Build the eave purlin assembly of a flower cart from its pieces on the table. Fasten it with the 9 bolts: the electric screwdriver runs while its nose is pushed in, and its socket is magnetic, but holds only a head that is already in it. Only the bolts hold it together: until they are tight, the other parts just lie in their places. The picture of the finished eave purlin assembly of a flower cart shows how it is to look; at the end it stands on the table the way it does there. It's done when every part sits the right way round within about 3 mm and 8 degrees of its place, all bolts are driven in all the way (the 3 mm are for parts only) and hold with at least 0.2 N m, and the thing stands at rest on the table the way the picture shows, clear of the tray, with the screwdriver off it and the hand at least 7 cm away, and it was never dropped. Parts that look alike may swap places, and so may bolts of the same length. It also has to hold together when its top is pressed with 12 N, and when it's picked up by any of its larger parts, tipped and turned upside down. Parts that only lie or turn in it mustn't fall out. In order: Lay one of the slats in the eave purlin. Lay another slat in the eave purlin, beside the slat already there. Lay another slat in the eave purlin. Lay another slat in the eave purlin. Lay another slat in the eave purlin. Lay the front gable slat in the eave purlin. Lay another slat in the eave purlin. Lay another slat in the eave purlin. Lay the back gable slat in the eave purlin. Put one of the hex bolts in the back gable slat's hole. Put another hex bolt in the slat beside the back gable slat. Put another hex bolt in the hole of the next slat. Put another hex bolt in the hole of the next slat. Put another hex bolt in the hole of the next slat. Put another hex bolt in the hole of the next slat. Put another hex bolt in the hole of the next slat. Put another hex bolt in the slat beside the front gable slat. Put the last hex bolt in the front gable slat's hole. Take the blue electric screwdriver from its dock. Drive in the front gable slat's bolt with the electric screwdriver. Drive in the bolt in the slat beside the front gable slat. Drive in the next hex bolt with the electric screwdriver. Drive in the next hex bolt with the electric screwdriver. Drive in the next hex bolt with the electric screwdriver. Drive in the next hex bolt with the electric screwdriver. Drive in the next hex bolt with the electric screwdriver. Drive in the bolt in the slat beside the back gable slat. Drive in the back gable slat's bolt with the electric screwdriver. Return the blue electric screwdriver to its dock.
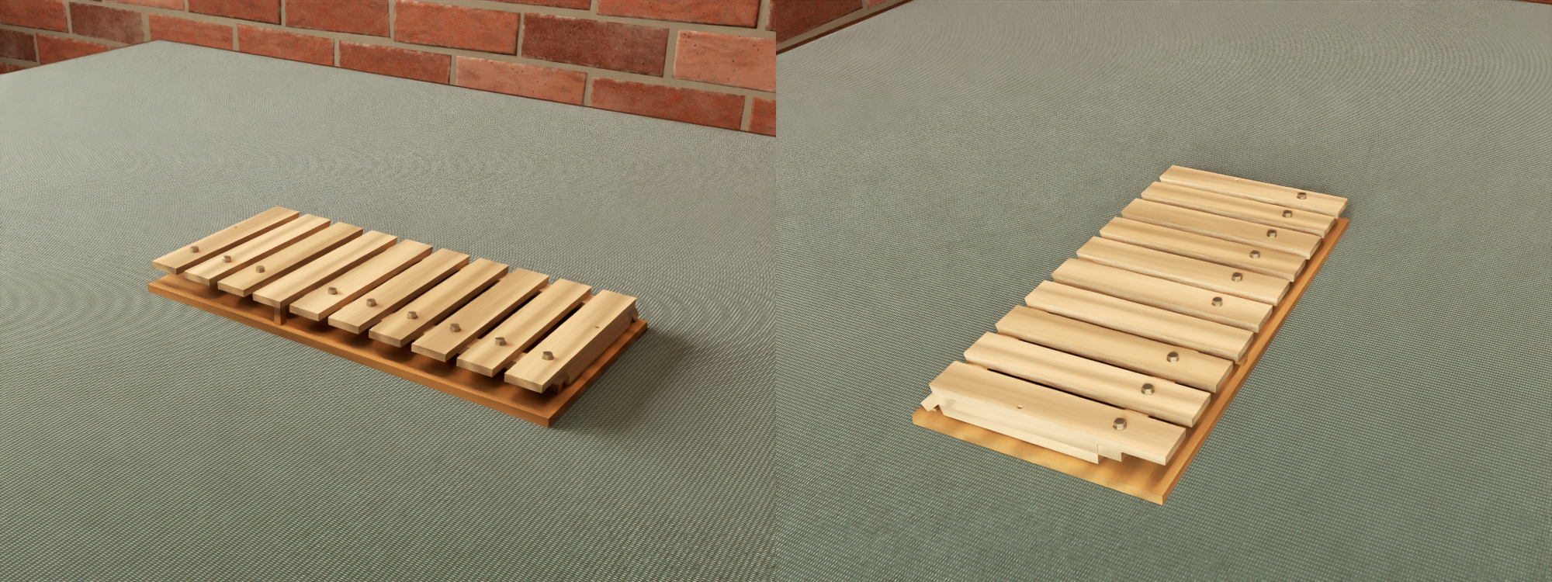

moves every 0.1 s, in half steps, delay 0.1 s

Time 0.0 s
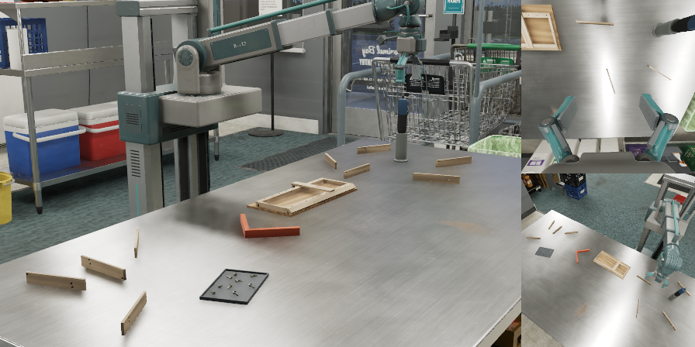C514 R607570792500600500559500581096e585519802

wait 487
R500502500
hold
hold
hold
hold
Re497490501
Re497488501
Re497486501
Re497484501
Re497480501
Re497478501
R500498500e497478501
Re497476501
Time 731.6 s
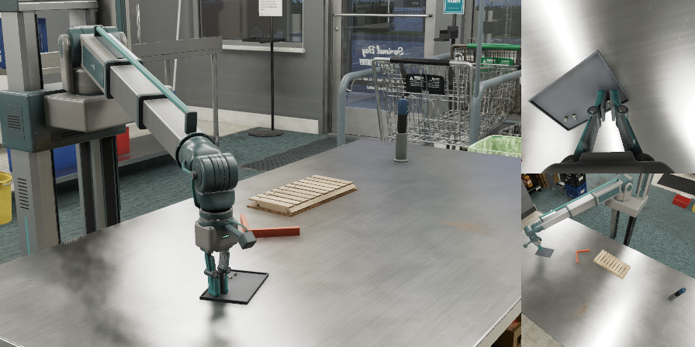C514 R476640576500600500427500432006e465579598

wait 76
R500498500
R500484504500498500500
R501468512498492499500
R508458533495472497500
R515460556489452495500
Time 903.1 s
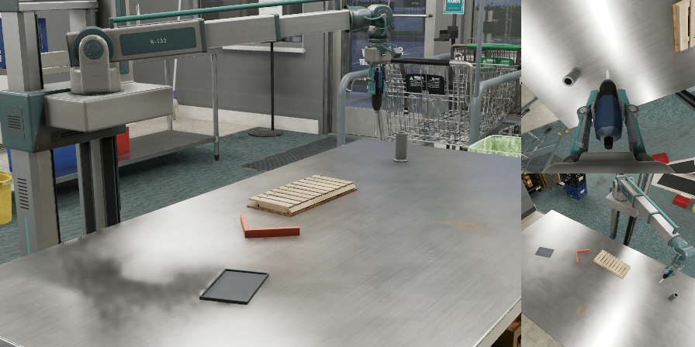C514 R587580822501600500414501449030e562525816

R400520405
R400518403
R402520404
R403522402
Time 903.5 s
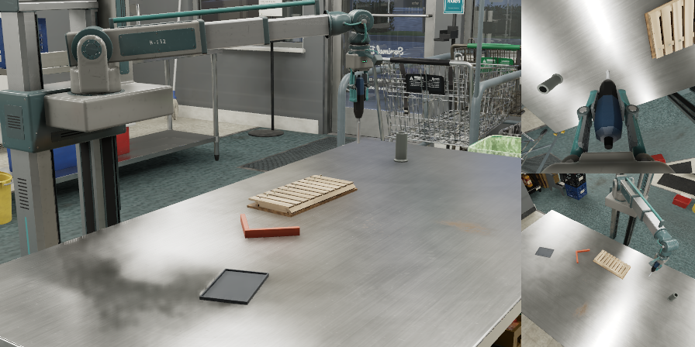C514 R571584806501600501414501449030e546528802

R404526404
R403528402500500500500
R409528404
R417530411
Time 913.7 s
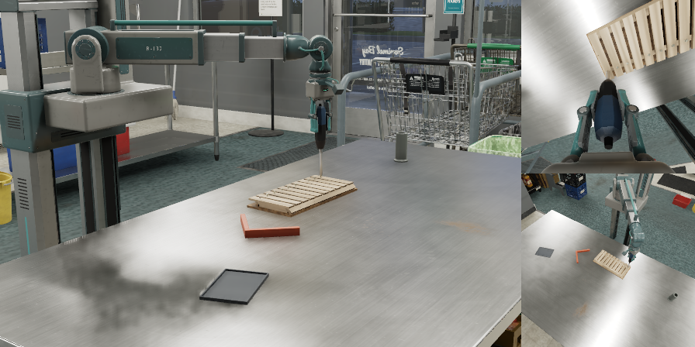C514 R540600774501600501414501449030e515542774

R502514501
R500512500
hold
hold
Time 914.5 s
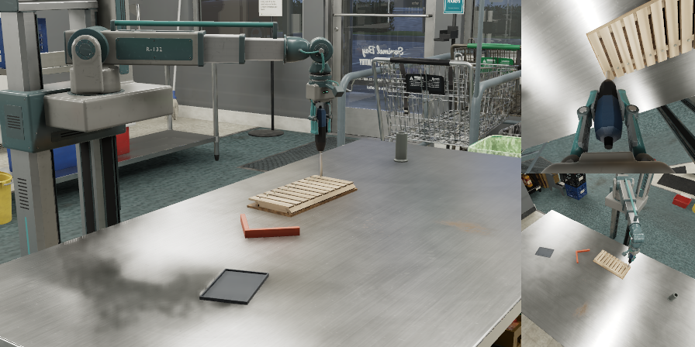C514 R541601774501600501414501449030e515544774

R500510500
hold
hold
R500510500
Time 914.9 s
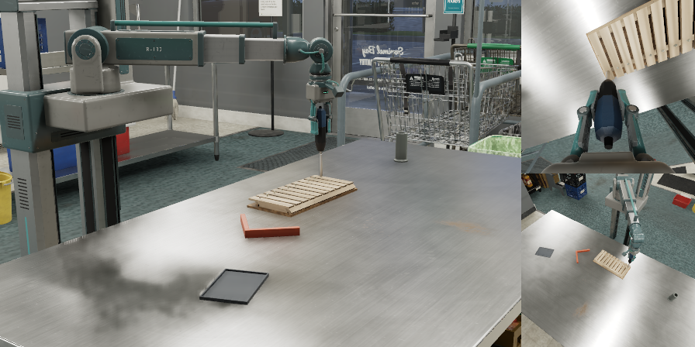C514 R540601774501600501414501449030e515544774

hold
hold
R500510500
hold
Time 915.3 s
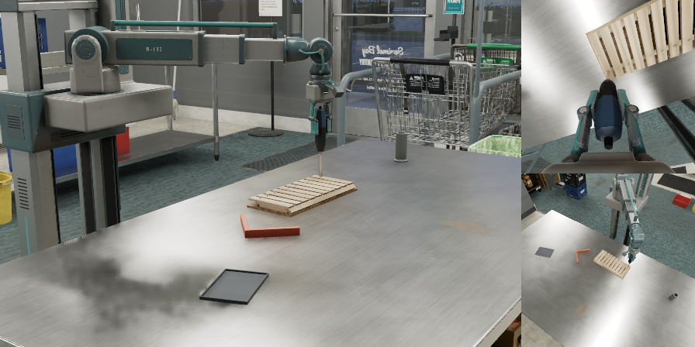C514 R540602774501600501414501449030e515544774

R500510500
R500512500
hold
hold
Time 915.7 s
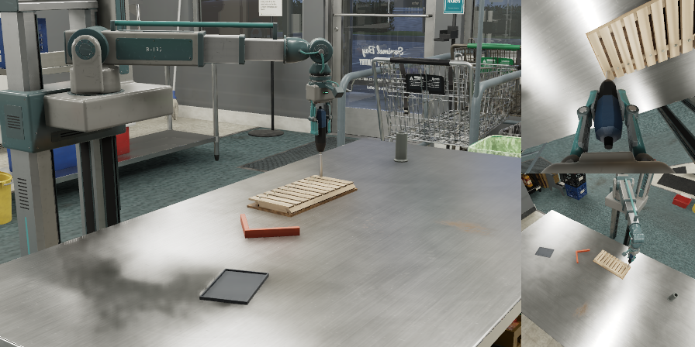C514 R540602774501600501414501449030e515544774

hold
hold
R500512500
hold
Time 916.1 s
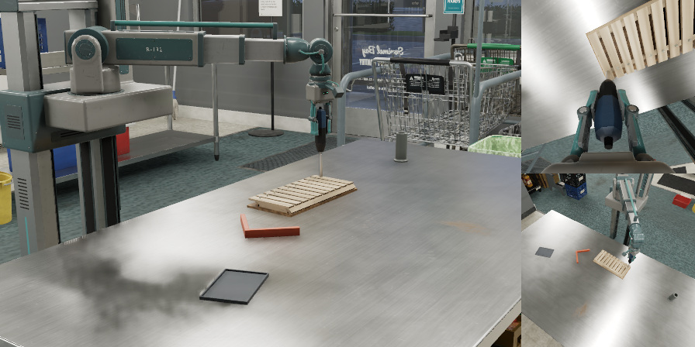C514 R540602774501600501414501449030e515544774

hold
hold
hold
R500512500
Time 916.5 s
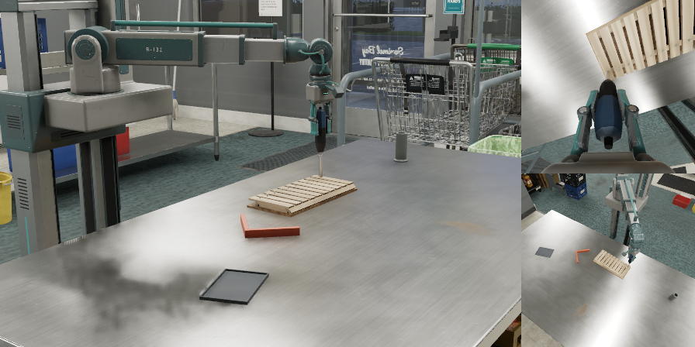C514 R540602774501600501414501449030e515544774

hold
R501512498
hold
hold
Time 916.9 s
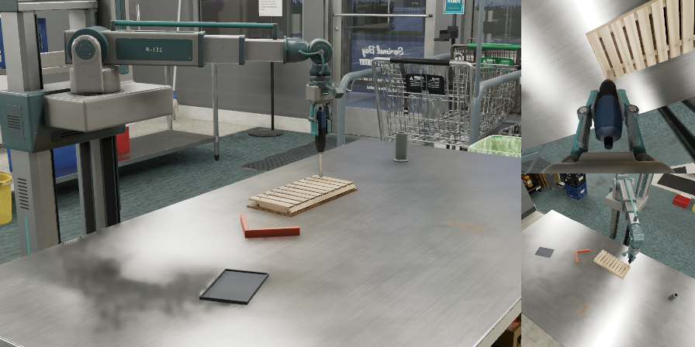C514 R540602774501600501414501449030e515545774

hold
R500512500
hold
hold
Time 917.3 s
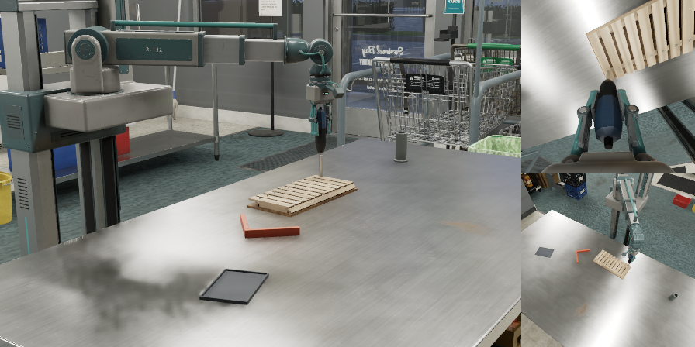C514 R541602774501600501414501449030e515545774

hold
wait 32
R501510498
R497502496502500496500
R491496491505500494500
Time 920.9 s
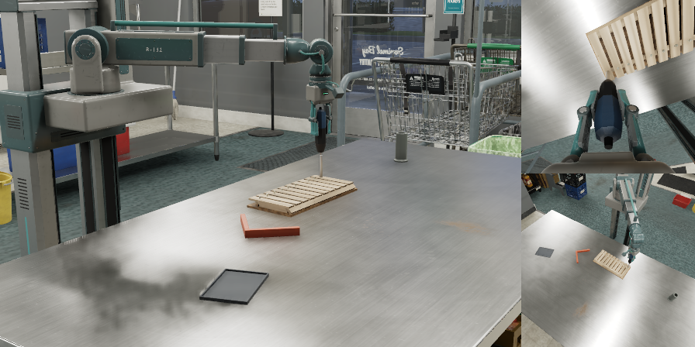C514 R541602774501600501414501449030e515545774

R482494482511502486500
R473498473519502478500
R464504465526500470500
R458508462530500466500
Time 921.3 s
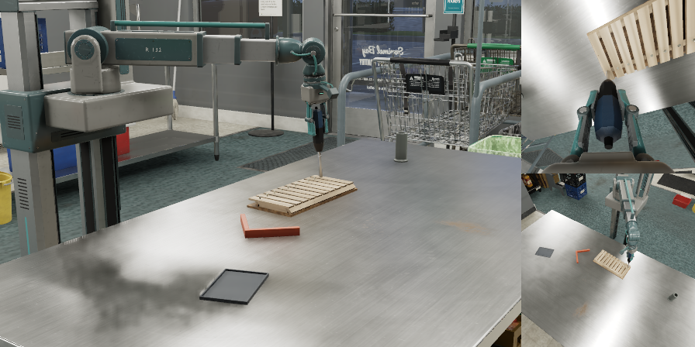C514 R538601771509599509414512450030e509544769

R458512462528500465500
R463512466526500468500
R474510476520500477500
R482506482512502484500
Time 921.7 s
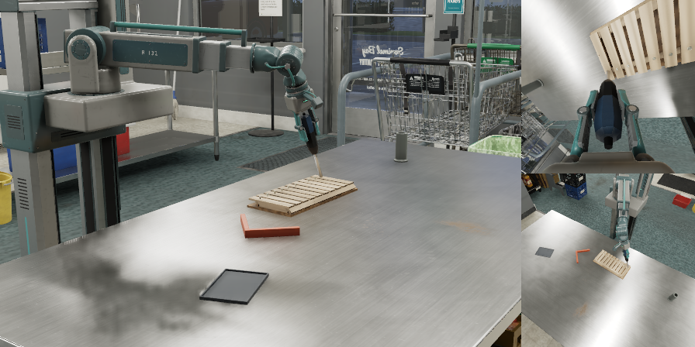C514 R531604765527593525419536454030e493548757

R491498491
R495490497
R499482502496500503500
R503476504493500510500
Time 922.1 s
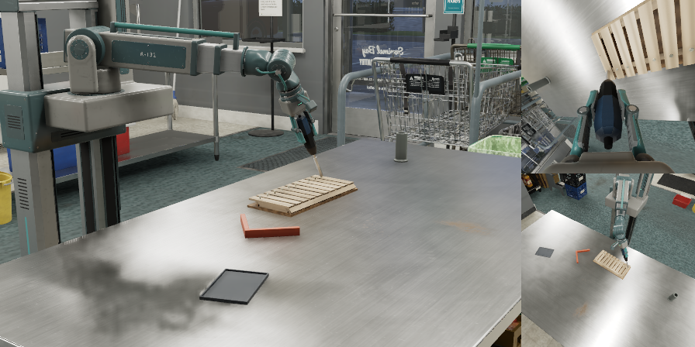C514 R530603764532591528421542456030e487550753

R507474508487500518500
R514474513480500523500
R516480517474500530500
R520482519472500531500
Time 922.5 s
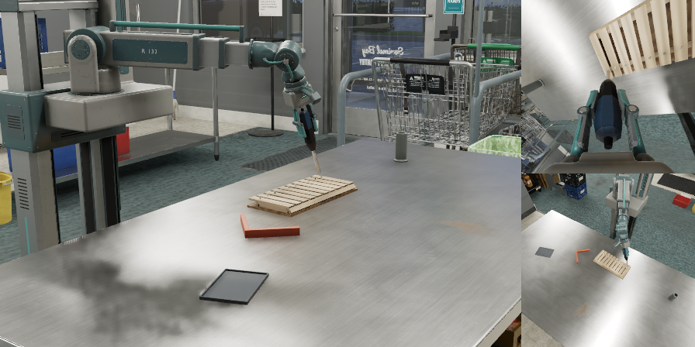C514 R531600765523595521417530453030e492545756

R520488519471500533500
R519492516474500530500
R515496514480500523500
R511498510485500517500
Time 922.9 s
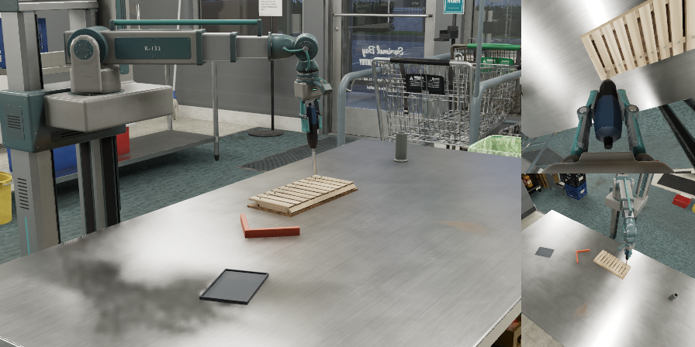C514 R534598768506600505414508450030e504541766

hold
R503498504
hold
hold
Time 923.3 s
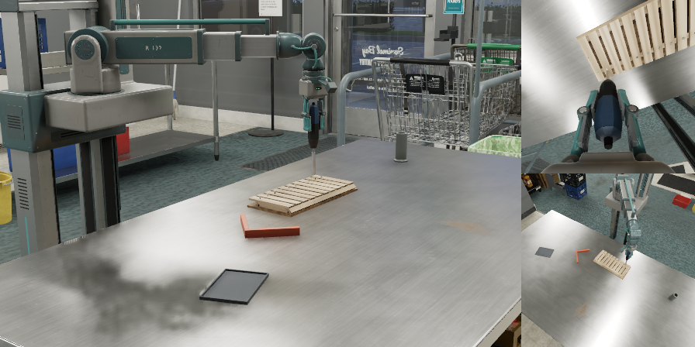C514 R535598769500600500414500449030e510541770

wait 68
R501500498
R504502497
R507504495
R507504495
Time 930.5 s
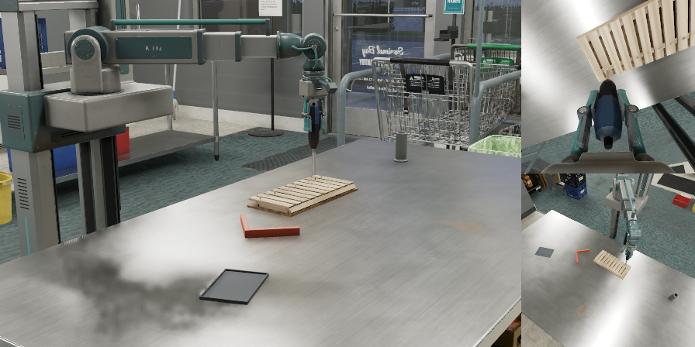C514 R535598769500600500414500449030e510541770

R506504496
R504506497
R501506498
R501508498
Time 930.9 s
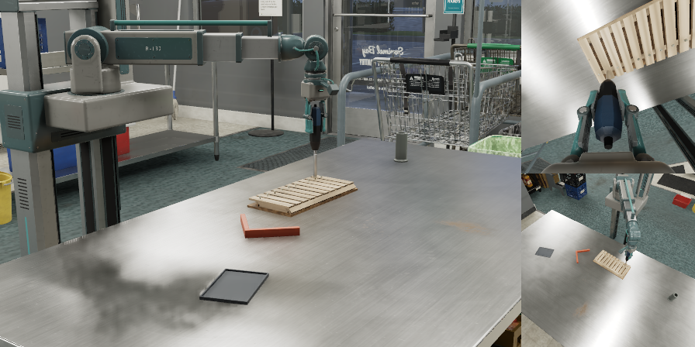C514 R536599768500600500414500449030e511542769

R500508500
R500510500
R500512500
R500512500
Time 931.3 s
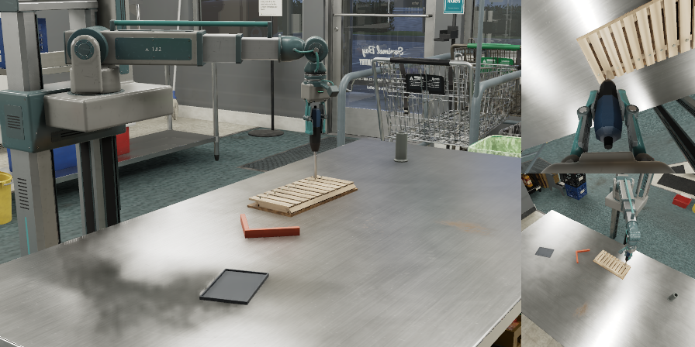C514 R536600768500600500414500449030e511543769

R500512500
R500512500
hold
hold
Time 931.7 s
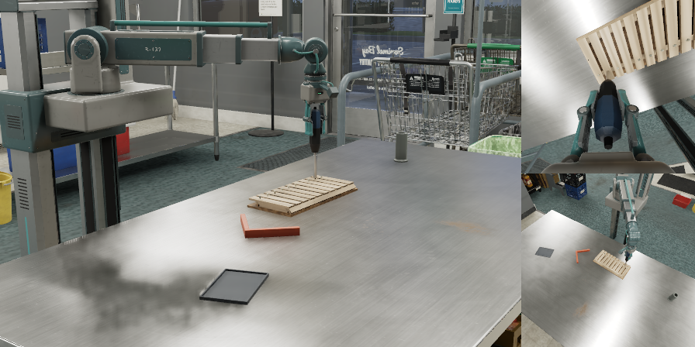C514 R536601768500600500414501449030e511543769

hold
R500512500
hold
hold
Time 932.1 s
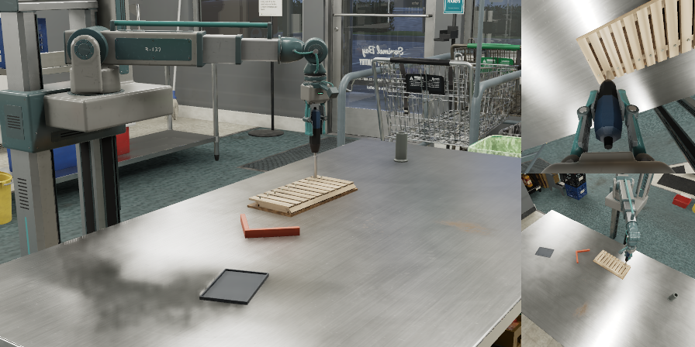C514 R536601768500600500414501449030e511544769

R502510501
hold
hold
hold
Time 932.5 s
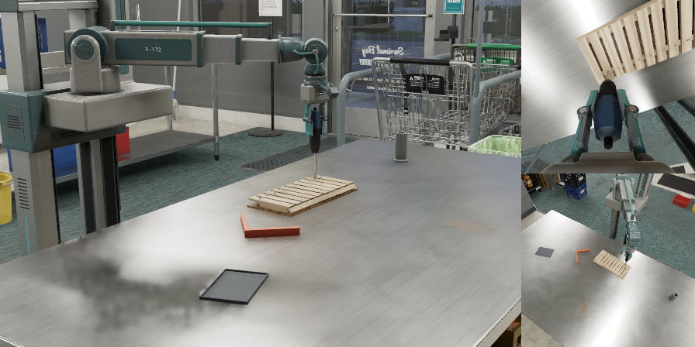C514 R536601768500600500414500449030e511544769

hold
R500510500
hold
R500510500
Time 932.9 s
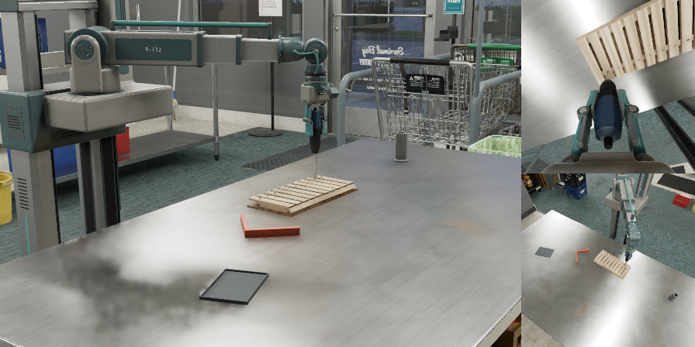C514 R536602768500600500414500449030e511544769

hold
hold
R500510500
R500512500
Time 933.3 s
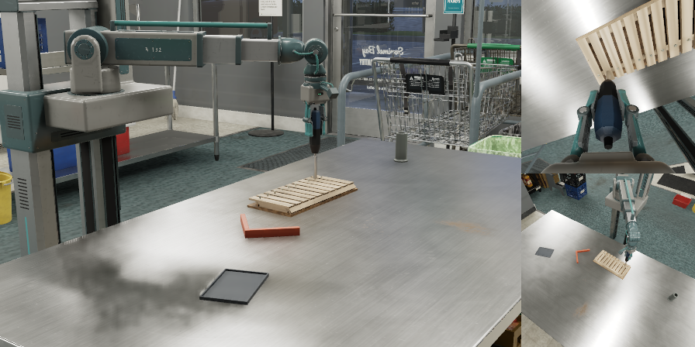C514 R536602768500600500414500449030e511544769

hold
hold
R500512500
hold
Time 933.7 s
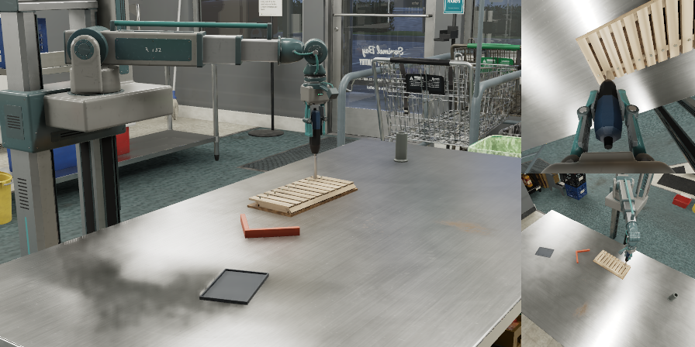C514 R536602768501600500414501449030e511544769

R500512500
R502512501
hold
R502512501
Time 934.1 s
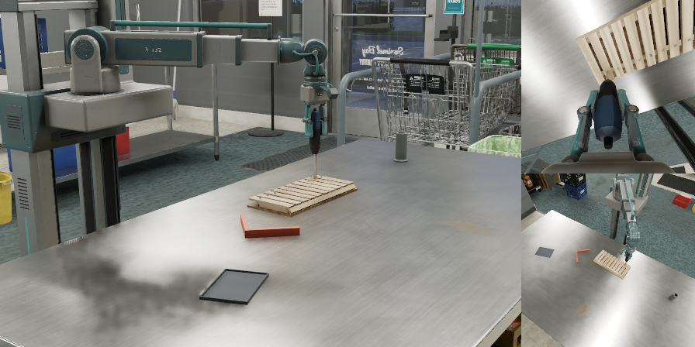C514 R536602768500600500414501449030e511544769

hold
hold
hold
hold
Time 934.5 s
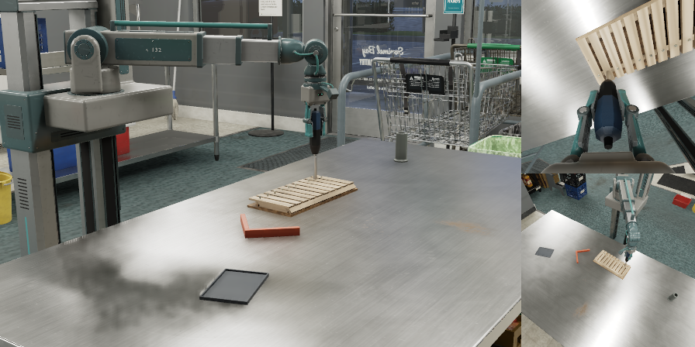C514 R536602768500600500414500449030e511544769

hold
hold
hold
hold
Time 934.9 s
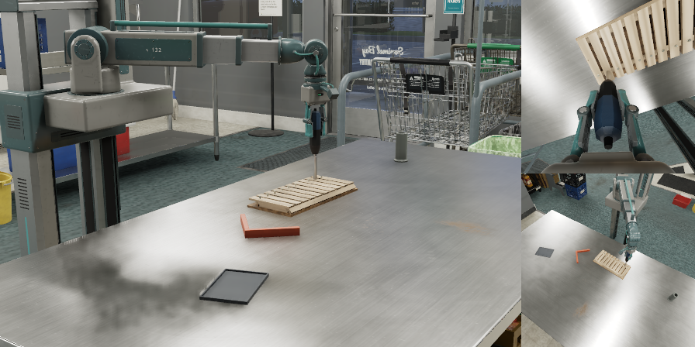C514 R536602769500600500414500449030e511544769

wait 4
R500508500
R497500496504500497500
R491496491508500493500
R479496483514500485500
R470502474520500477500
